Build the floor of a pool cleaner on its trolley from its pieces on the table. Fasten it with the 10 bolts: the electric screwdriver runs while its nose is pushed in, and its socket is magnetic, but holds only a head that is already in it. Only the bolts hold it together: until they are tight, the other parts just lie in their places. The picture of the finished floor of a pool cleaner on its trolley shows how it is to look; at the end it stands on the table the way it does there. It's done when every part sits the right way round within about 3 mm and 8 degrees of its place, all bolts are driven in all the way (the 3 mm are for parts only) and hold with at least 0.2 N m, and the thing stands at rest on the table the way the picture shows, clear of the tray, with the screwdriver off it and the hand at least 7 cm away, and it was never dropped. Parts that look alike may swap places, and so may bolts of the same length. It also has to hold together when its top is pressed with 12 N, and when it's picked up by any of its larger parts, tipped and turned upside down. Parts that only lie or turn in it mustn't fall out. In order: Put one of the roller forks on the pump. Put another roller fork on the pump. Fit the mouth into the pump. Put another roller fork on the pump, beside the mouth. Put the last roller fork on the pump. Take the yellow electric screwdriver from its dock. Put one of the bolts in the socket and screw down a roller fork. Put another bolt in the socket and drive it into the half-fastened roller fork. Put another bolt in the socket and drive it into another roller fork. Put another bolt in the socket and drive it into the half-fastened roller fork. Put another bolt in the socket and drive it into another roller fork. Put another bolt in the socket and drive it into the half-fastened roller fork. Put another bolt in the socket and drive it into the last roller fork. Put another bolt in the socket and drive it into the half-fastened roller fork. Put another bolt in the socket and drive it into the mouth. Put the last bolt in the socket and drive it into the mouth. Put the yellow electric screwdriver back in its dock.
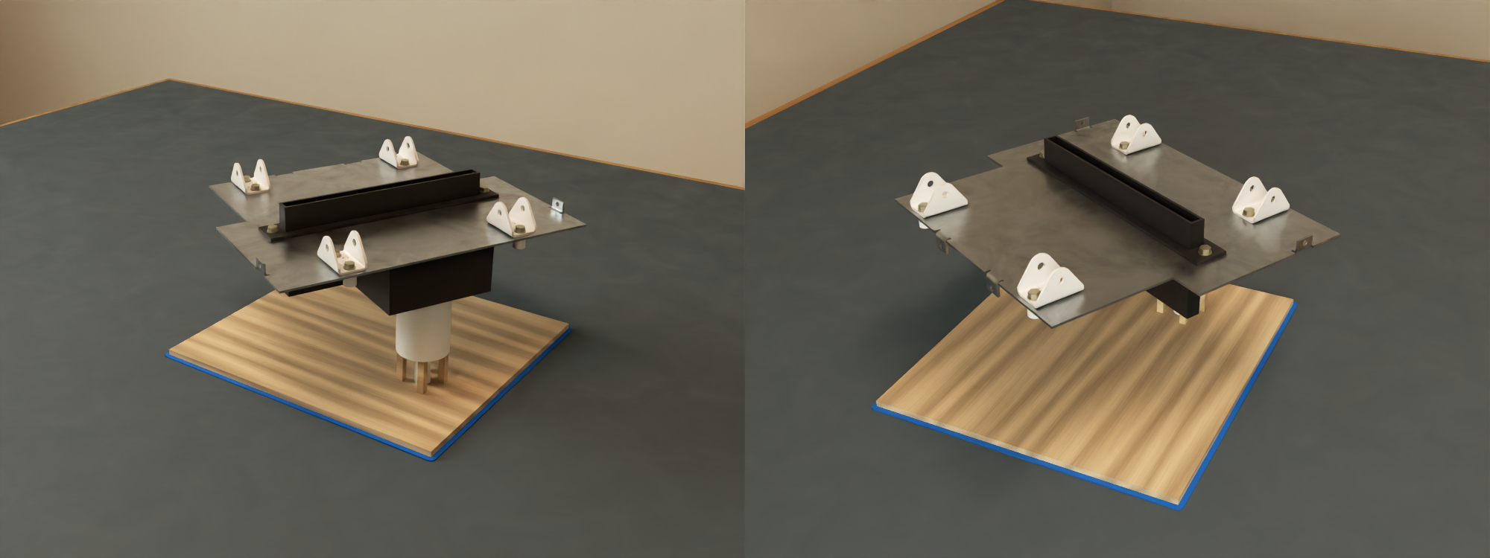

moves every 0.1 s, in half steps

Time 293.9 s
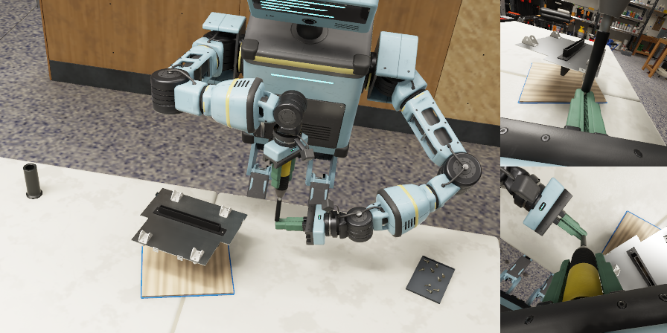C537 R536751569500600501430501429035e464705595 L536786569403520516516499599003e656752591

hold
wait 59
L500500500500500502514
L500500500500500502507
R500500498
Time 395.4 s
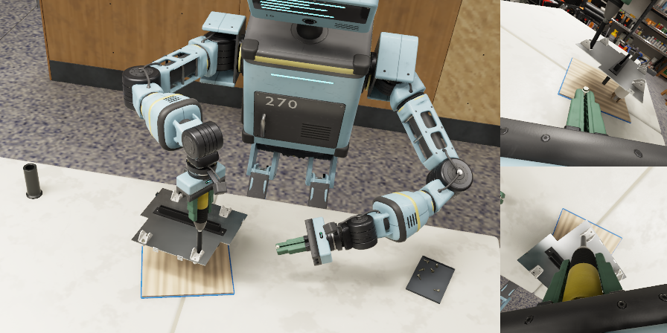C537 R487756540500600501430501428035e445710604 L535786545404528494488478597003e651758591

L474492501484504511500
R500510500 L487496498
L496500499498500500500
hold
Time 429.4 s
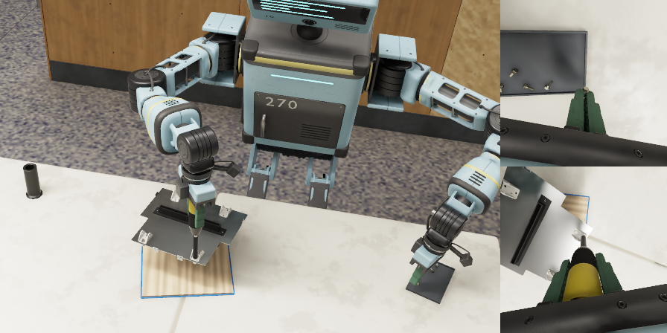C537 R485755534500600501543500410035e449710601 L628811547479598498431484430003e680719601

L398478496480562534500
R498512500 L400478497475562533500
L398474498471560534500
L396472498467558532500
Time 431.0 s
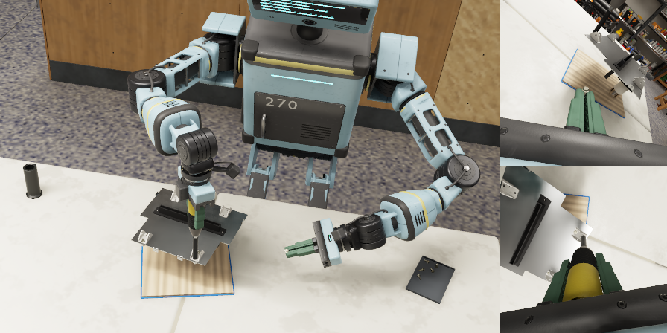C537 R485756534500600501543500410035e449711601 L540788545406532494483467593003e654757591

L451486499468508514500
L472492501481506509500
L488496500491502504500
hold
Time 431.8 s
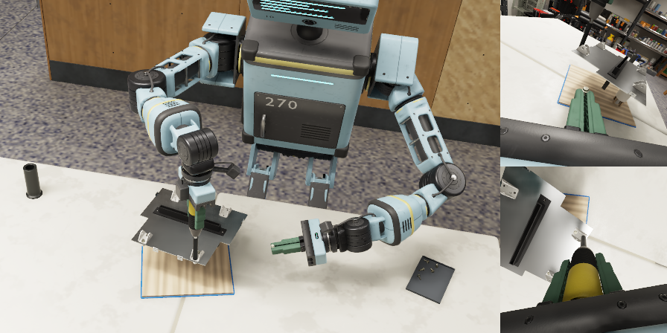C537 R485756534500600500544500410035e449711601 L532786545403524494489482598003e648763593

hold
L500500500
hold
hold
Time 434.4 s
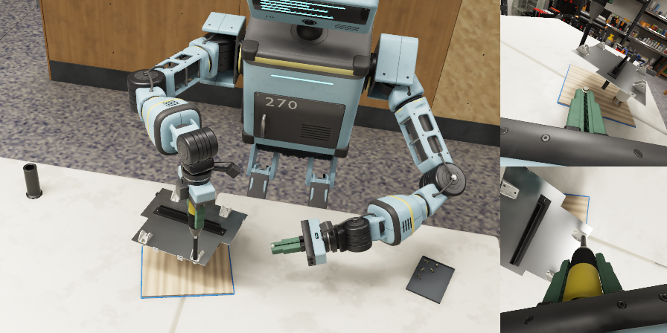C537 R485756534500600500544500410035e449710601 L532786545403524494489482598003e648763592

R500486500
R506468501
R517446505
R538440509
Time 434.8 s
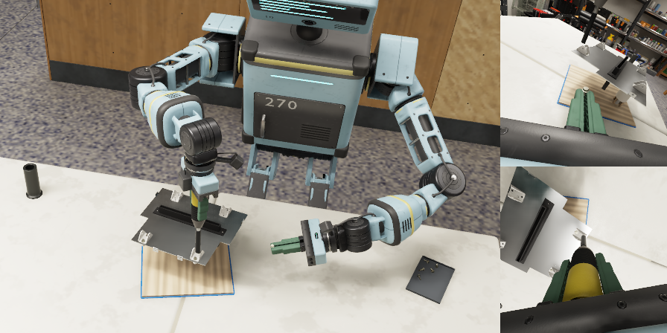C537 R487748535500600501543500410035e450707601 L532786545403524494489482598003e648763592

R555446513
R571458514
R582472516
R589486521
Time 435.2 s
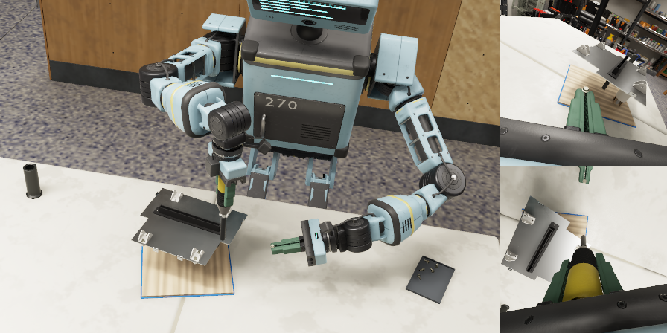C537 R503740538500600501543501410035e457703598 L532786545403524494489482598003e648763592

R593498522
R599504519
R598510517
R586516517
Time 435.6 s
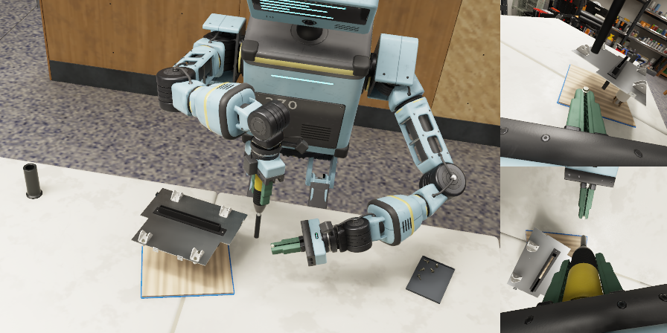C537 R524742542500600501544501410035e468702594 L532786545403524494489482598003e648763592

R568520516
R544516510
R523510506
R509504503
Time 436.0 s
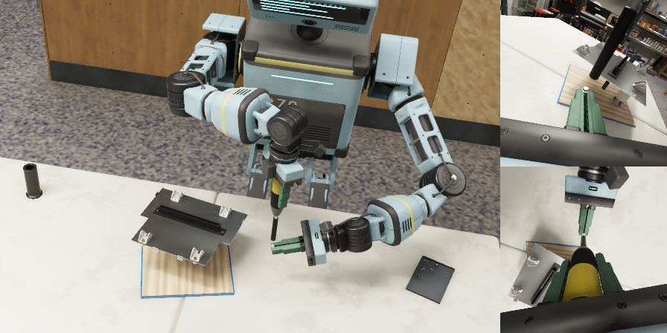C537 R533745544500600501543501410035e474704592 L532786545403524494489482598003e648763592

hold
hold
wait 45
R500502500
R500508500
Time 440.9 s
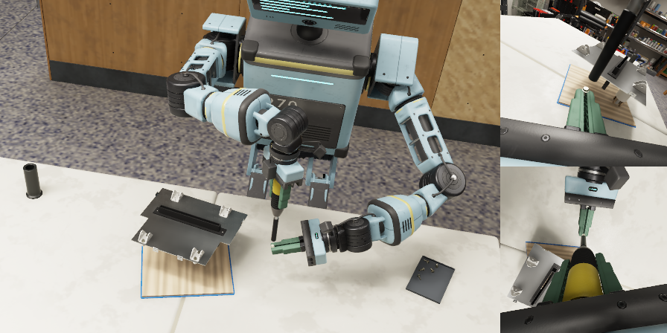C537 R533746544500600501544501410035e474704592 L532786545403524494489482598003e648763592

R500514500
R500516500
R500514500
R500510502
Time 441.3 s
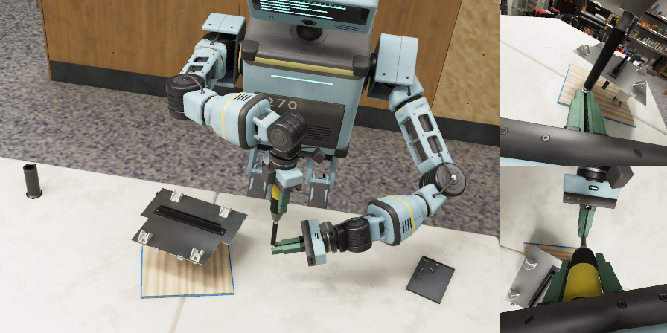C537 R533750544500600501543501410035e474706592 L532786545403524494489482598003e648763592

R500506502 L500498500
R500504500
R500504500
R500504498
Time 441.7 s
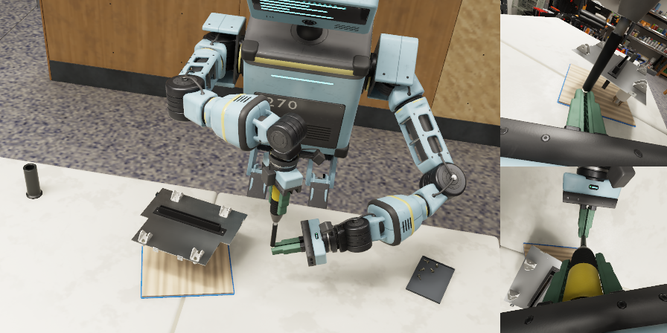C537 R533750544500600501543501410035e474707592 L532786545403524494489482598003e648763592

R499502496
R499502496
R500502498498516500500 L500496502498500502500
R500502498498546500500 L500496502494502503500
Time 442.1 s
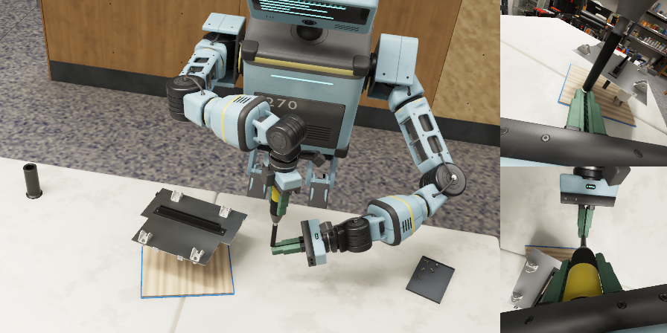C537 R533751544500600501535501406035e474707592 L533786545403524493489483598003e648763592

R500502498498564500500e496492503 L500496502491502504500
R498502500498568500500 L498498500491500504500
R498502500496566501500 L498498500492500503500
R500504500496564501500 L500498500492500503500
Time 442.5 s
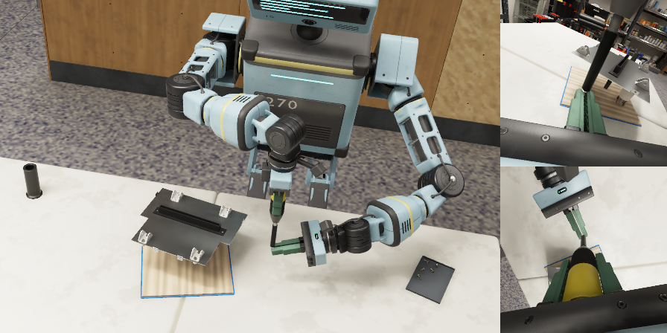C537 R533751544500600501486501401035e474706592 L532786544403522492490489599003e648764594

R500502500498564500500 L500496500492500503500
R500500500500566500500 L500500502492500501500
R500500500498564500500 L500498500492500503500
R500500500498560500500 L500498498492500503500
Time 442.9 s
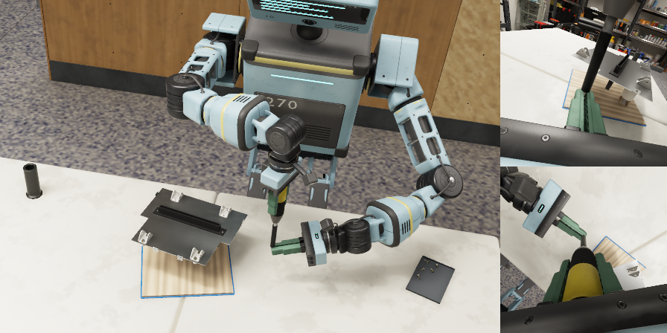C537 R533751544500600501441501419035e474706592 L532786544402520491490495599003e647766595

R500502502498544500500 L500498500492500501500
R500502502498522500500 L500498500492500501500
L500498500494500503500
hold
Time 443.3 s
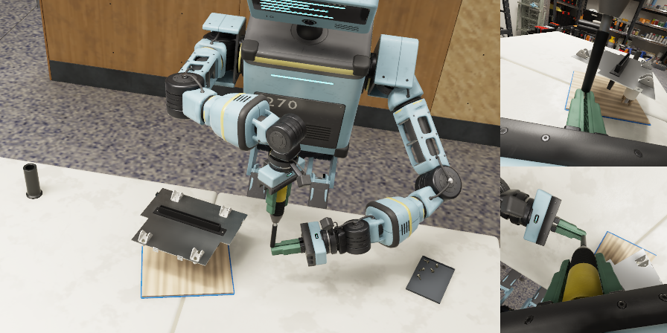C537 R533751544500600501430501429035e473705592 L532786544402519490490499599003e647767596

L500498500
hold
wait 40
L500498500500500500514
L500498500500500500507
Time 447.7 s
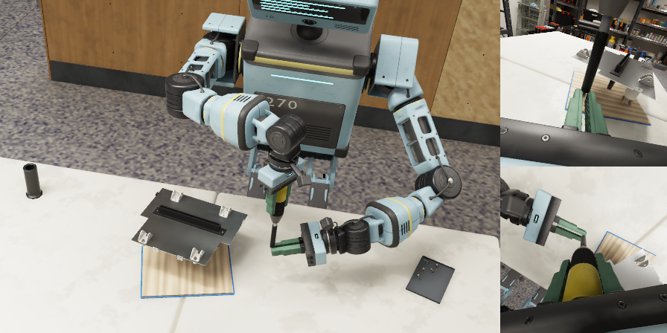C537 R533751544500600500430500429035e473706592 L532786544402519490490500599014e647767596

hold
hold
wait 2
R500494500
R496484503
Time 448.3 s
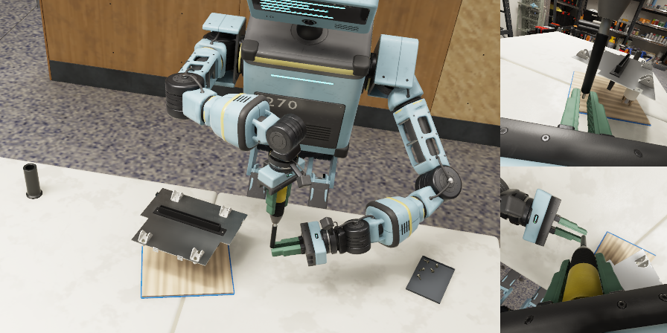C537 R533751544500600500430500429035e473706592 L532786544402519490490499599012e647767596

R489470508
R473460521 L504502501
R455458534 L509502503504500497500
R439466547 L523506506511498492500
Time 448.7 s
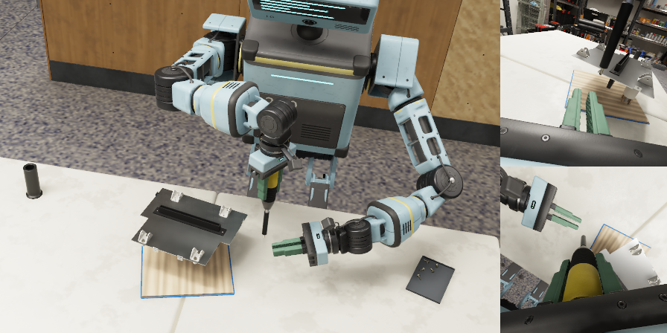C537 R525743550500600500430500429035e466702594 L534786544403520490490497599009e648767596

R431476557 L543510511520494486500
R425486560 L566520515531492478500e563434491
R423494558 L584522516538488473500
R425496560 L594524516539486471500
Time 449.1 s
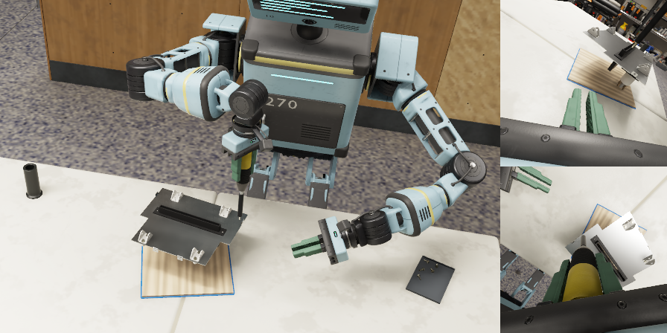C537 R509741562500600500430500429035e448702603 L549790547408539490480477595009e660754594

R428496564 L597526519539484471500
R426496564 L599526521539480471500
R422498563 L602526523539478469500
R424498562e431504571 L605528522539476467500
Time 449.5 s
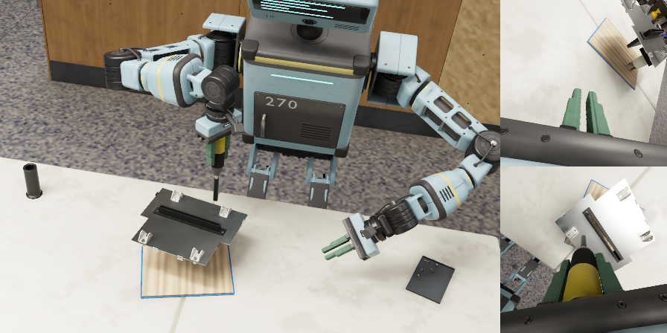C537 R495741574500600499430500429035e432704615 L568795551419558491461459583009e673739597

R424502564 L607530522539472467503
R424510564 L603528520535470467503
R424518562 L601528521533470466496
R432518555 L598522517529468466500
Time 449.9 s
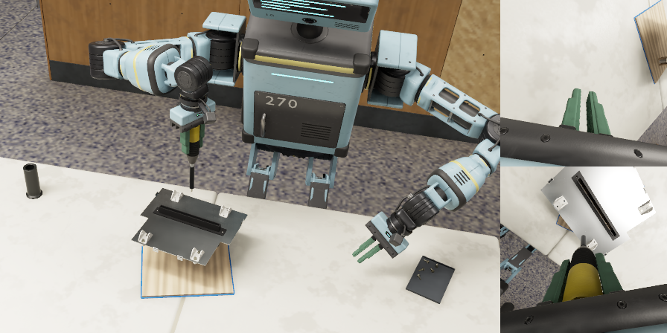C537 R476743590500600500430500429035e418707633 L594802556441580493431453556007e681729604

R445520544 L599522519527466467500
R464516529 L601522519525464467500
R478508514 L600522517523464468500e521480525
R491502506e496498513 L601522519521462468500
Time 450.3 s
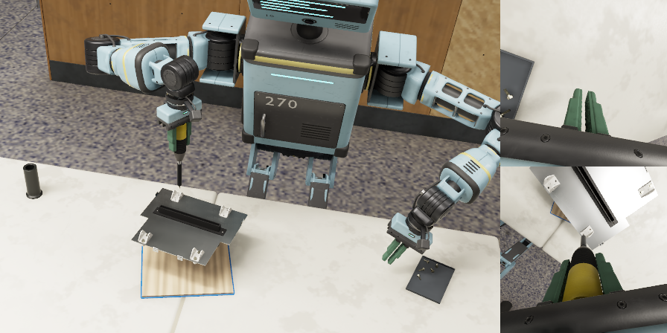C537 R469747595500600500430500429035e413710644 L616807561463593496410465526007e687725611

L601522521518462466500
L601518521514460467500
L600524525512460467500
L591516518509464470500
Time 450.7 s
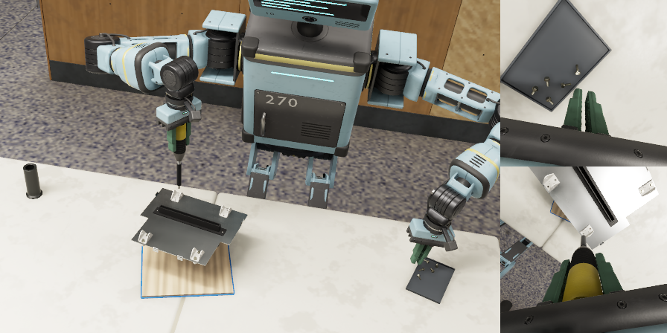C537 R469747595500600500430500429035e413709645 L637811565487599499401487495007e690722617

L576514517506470475500
L553508511503480481500
L532502507502488487500
L514500501
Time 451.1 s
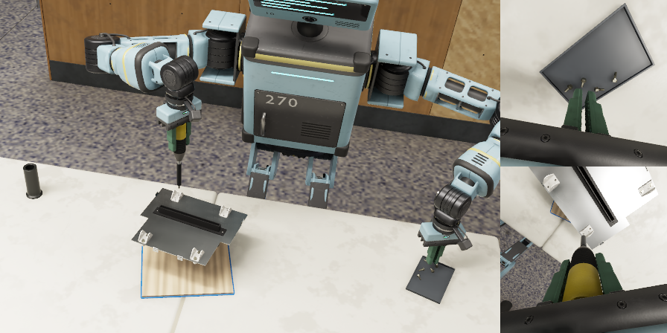C537 R469747595500600500430500429035e413709645 L648813568500600500402500481007e691721620

hold
L500500500
hold
hold
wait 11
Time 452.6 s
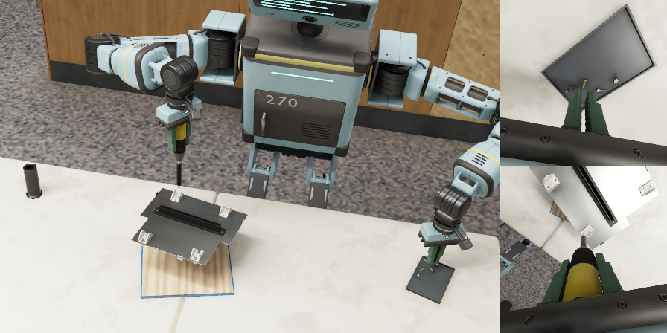C537 R469747595500600500430500429035e413709645 L648813567500600500402500481007e692721620

hold
hold
hold
hold
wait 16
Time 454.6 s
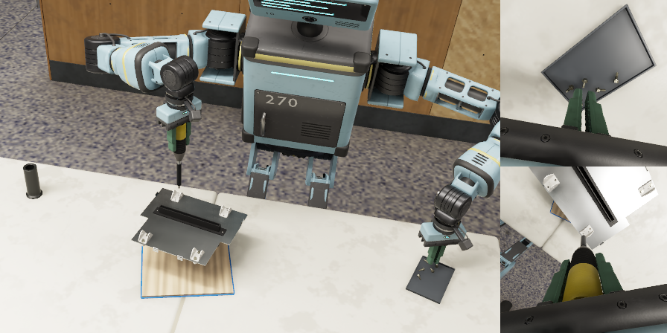C537 R469747595500600500430500429035e413709645 L648813567500600500402500481007e692721620

hold
hold
hold
hold
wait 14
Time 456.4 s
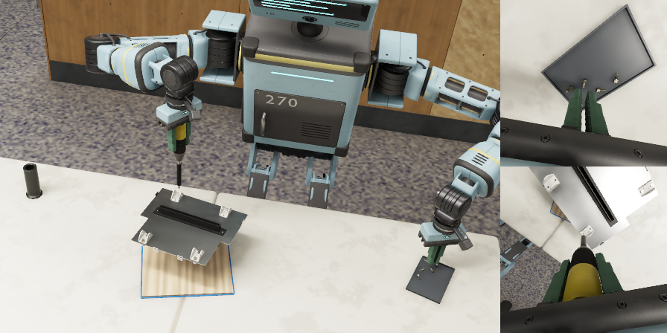C537 R469747595500600500430500429035e413709645 L648813567500600500402500481007e692721620

hold
hold
hold
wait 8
R500504500 L500506500
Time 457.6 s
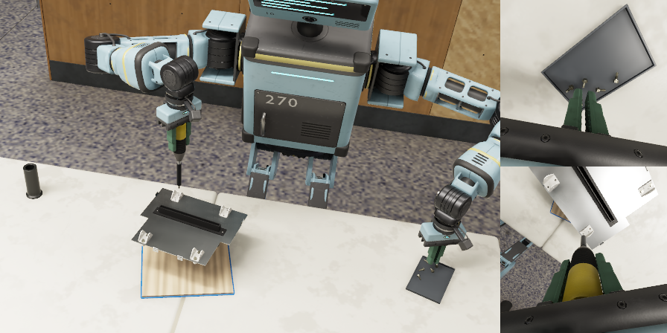C537 R469747595500600500430500429035e413709645 L648813567500600500402500481007e692721620

R502514502 L502518500
R504520501 L502526500
R502518502 L500528498
R500514500 L500522498
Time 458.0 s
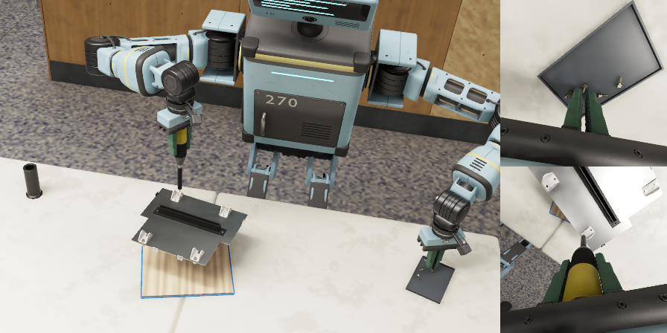C537 R470751595500600500430500429035e413710645 L648817567500600500402500481007e691723618

R500510500 L500514500
R500506500 L502506500
R500504500 L502502498
R500504500
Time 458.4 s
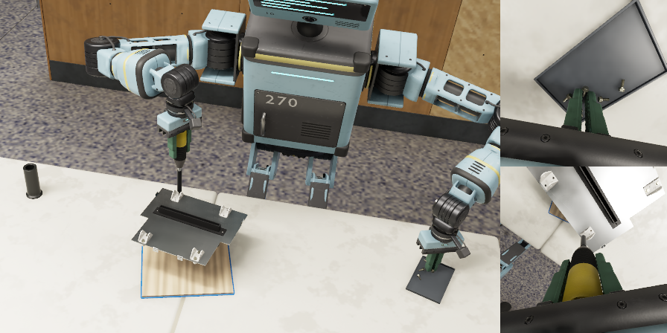C537 R470753595500600500430500429035e413711645 L648819567500600500402500481007e690724617

R500504500 L501500496
R500502500
hold
L500500500500500500493
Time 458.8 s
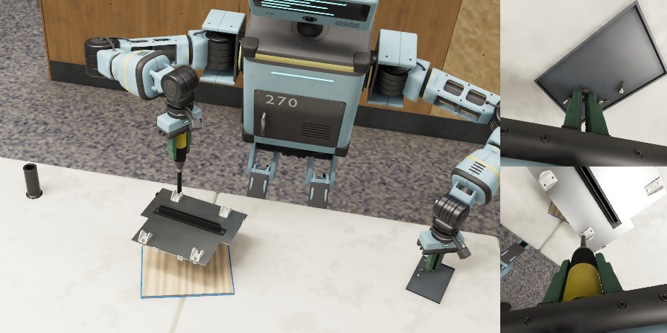C537 R469753595500600500430500429035e412712646 L648819567500600500402500481007e690724617

hold
hold
hold
hold
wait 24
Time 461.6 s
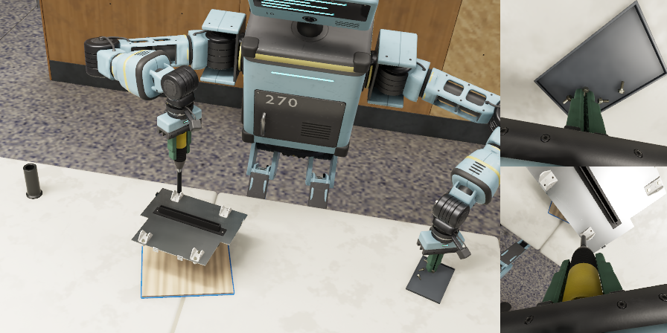C537 R469753595500600500430500429035e412712646 L648819567500600500402500481003e690724617

R500502500 L500498500
R500506500 L500492498
R502510500 L492486499501506504500
R500510500 L476478500501512508500
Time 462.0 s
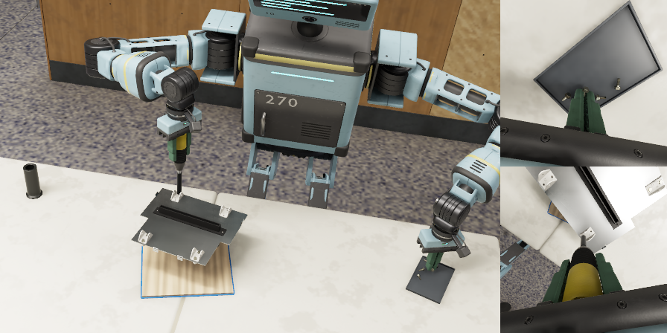C537 R470755595500600500430500429035e413712645 L647817567498600500401498484003e690723618

R500510500 L454474502501520516500
R500512500 L430474504502532524500
L410474506501540530500
R500510498 L399474504498542535500
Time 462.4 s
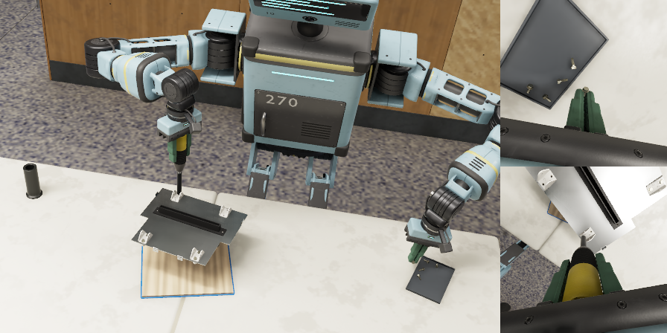C537 R469756595500600500430500429035e412712646 L631811567480598504402479509003e689723616

L395476504496544537500e485502474
R500508500 L397476504494544536500
L397474502490542536500
R500510500 L397476504487542539500
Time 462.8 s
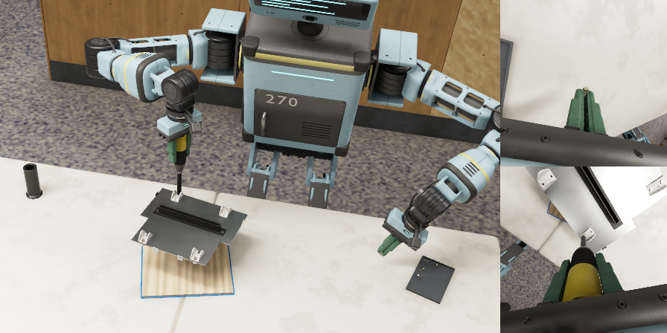C537 R469756595500600500430500429035e413712646 L608806568456589509420456540003e686725610

L399476504485540539500
L405478503484536537500
R500510500 L405476503480534538500
L403472503478534538500e475524474
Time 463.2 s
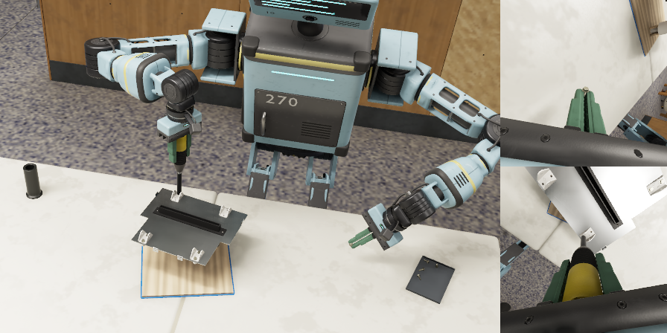C537 R469756595500600500430500429035e412712646 L589801569437577512445445563003e681730605

L401470503475532541500
R500510498 L398472500473530541500
L396472500471528542500
L397470502469526542500
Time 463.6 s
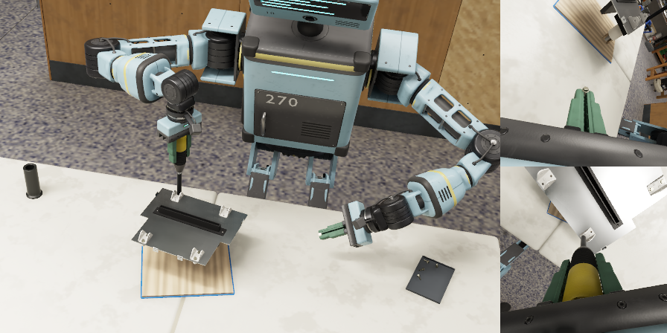C537 R469756595500600500430500429035e413713646 L564794569418555516483450585003e673739599

R500510500 L399468502469524542500
L399470504467522542500
L409472504467516540500e448562491
R498510498 L423474503470512536500
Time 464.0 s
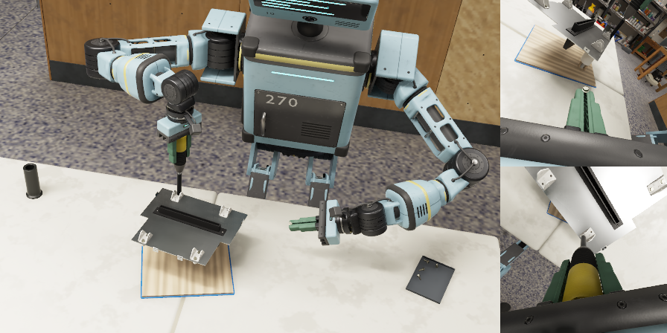C537 R469756595500600500430500429035e412713646 L544788570407532518509471595003e662752596

L441478500476508527500
L462486501485506519500
L480496500492502510500
L492500499
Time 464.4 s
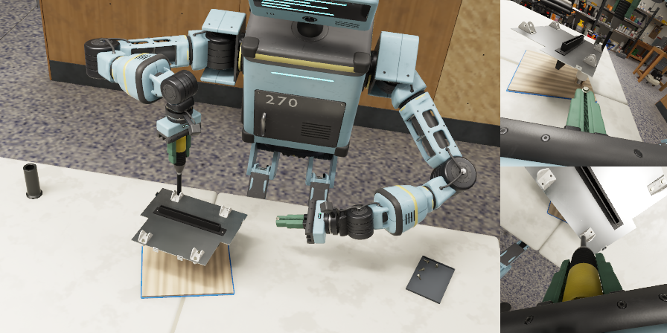C537 R469757595500600500430500429035e412713646 L536785571405523519515483597003e656760597

L498500498500500500500
L500500500
hold
hold
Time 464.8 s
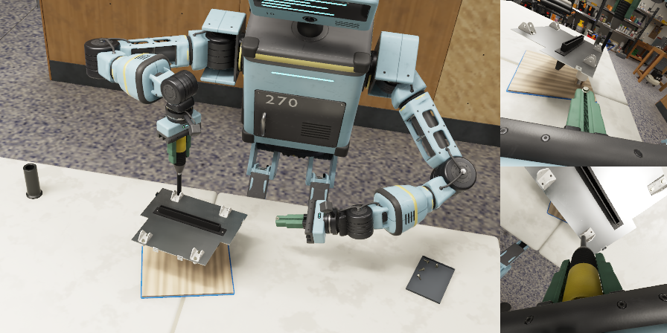C537 R469757595500600500430500429035e412713646 L536785571405523519515482597003e656760596

hold
hold
hold
hold
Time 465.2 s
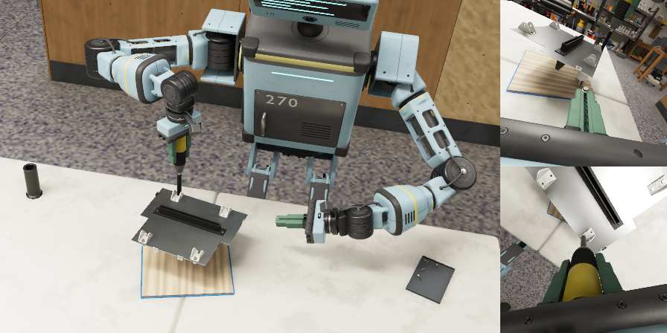C537 R469757595500600500430500429035e412713646 L536785571405523519515482597003e656760596

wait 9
R500504500
R500502500
R500496500
R500486500
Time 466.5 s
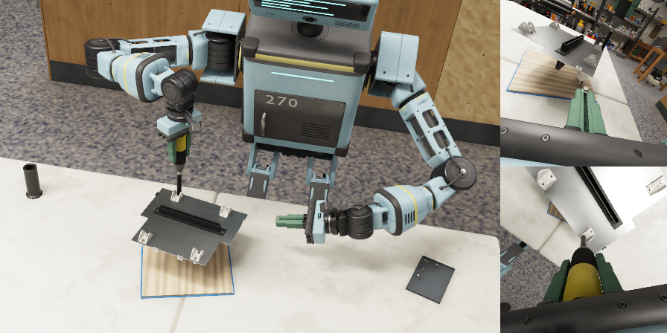C537 R469756595500600500430500429035e412713646 L536785570405523519515482597003e656760596

R508472497
R517454493
R534448488
R552450483e527470444
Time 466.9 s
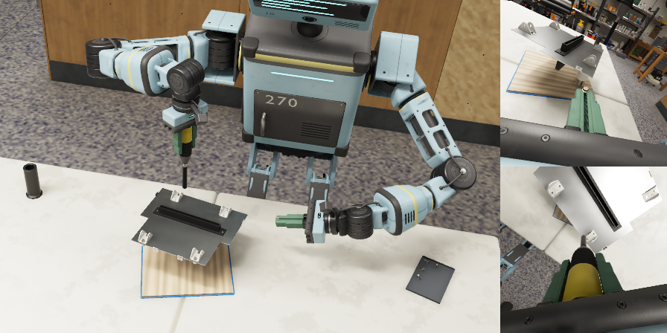C537 R475746593500600500430500429035e414710641 L536785571405523519515482597003e656760596

R569458476
R582468469
R589480466
R593488463
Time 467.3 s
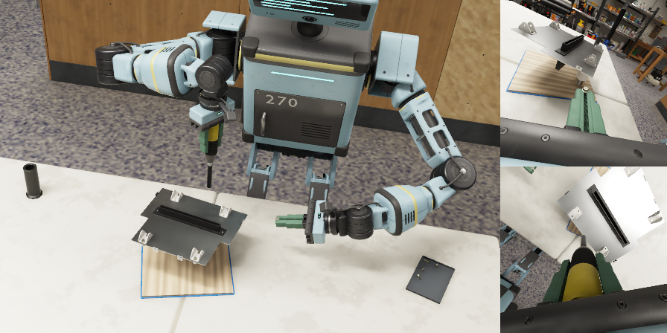C537 R493740586500600500430500429035e425705624 L536785570405523519515482597003e656760597

R593494465e568484425
R591498466
R591498466
R591498466
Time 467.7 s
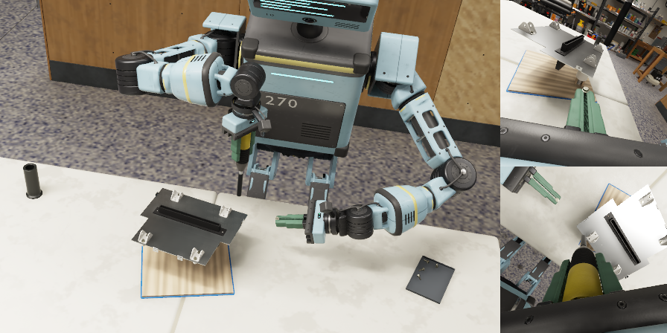C537 R513740579500600500430500429035e441702608 L536785570405523519515482597003e656760596

R593506465
R593514465e583496455
R582518471
R565516476
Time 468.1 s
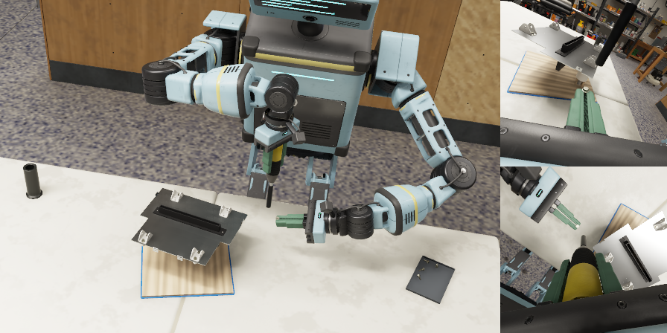C537 R532743572500600500430500429035e459701598 L536785570405523519515482597003e655759597

R542516484
R525510490
R511504496
hold
